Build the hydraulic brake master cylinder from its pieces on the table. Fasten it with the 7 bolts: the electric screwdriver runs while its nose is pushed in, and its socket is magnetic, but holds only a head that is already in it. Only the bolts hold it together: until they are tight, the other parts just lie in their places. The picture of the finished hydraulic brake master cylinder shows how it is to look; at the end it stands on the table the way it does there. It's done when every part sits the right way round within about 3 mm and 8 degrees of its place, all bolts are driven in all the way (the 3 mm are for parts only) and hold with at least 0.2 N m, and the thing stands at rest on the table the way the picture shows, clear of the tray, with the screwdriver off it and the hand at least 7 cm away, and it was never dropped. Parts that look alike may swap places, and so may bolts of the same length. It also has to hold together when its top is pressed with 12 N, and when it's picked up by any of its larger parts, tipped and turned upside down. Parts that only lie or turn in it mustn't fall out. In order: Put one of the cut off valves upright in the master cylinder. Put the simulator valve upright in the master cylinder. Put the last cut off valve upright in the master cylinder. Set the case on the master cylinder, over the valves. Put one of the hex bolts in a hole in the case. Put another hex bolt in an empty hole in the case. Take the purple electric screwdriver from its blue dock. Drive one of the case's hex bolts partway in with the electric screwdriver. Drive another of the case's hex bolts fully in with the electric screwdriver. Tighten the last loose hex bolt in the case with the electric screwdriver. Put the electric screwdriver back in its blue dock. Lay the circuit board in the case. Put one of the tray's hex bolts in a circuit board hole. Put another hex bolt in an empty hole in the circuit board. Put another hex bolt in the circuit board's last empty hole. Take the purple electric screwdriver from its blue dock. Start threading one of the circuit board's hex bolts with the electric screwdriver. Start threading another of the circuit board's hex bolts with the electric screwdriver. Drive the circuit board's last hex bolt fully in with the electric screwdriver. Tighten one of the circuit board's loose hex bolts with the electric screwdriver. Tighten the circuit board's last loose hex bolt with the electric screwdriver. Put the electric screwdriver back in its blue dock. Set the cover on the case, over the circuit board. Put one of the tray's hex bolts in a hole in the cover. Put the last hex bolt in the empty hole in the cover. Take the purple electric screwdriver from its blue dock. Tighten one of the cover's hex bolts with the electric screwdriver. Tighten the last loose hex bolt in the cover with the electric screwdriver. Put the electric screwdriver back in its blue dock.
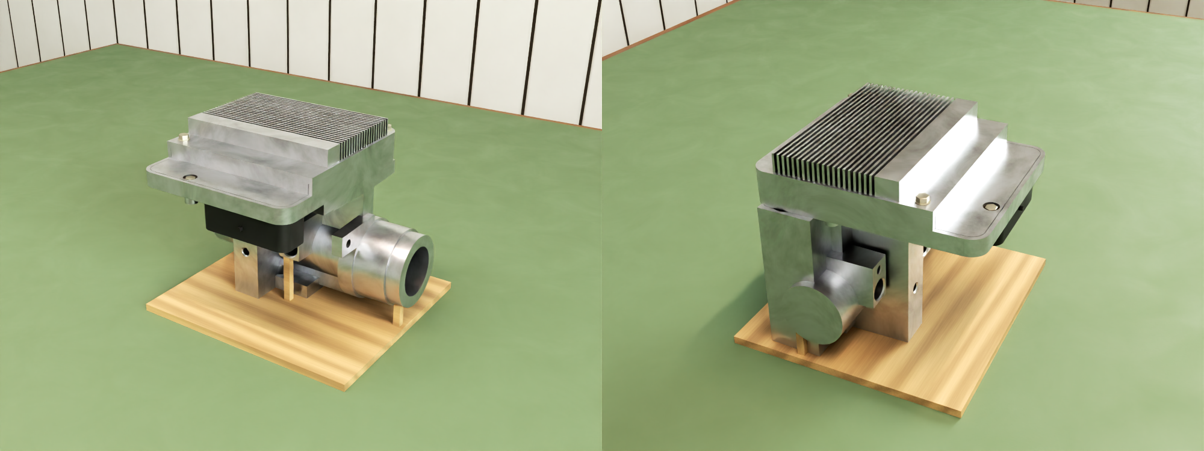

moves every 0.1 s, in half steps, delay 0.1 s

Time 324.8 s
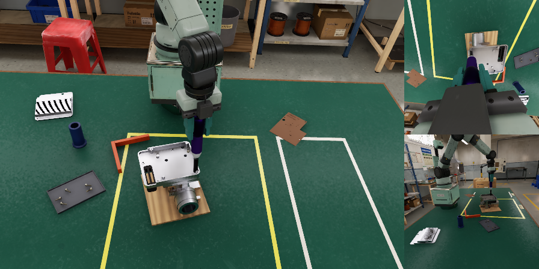C544 R505652405501600498408500461034e469552467

R499508502
hold
R499508502
hold
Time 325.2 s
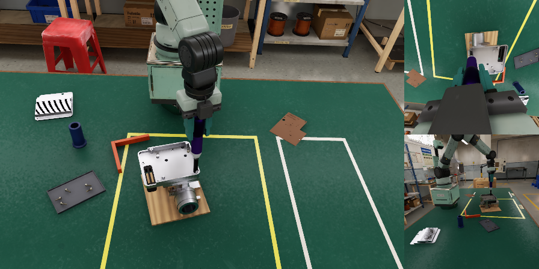C544 R505652405501600498408500461034e469552467

hold
hold
hold
hold
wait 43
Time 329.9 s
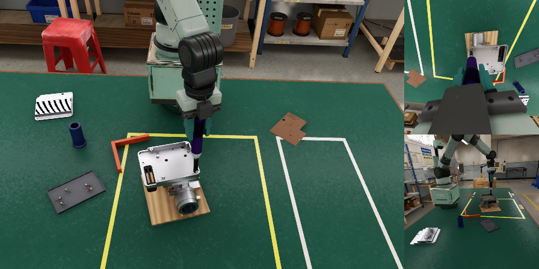C544 R505652405501600498408500461034e469552467

hold
hold
hold
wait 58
R499498502
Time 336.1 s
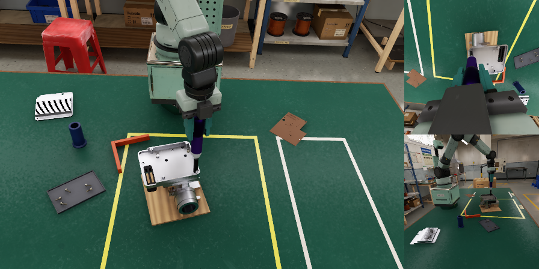C544 R505652405501600498408500461034e469552467

R498480504
R498464504
R497454503
R483456508500504500500
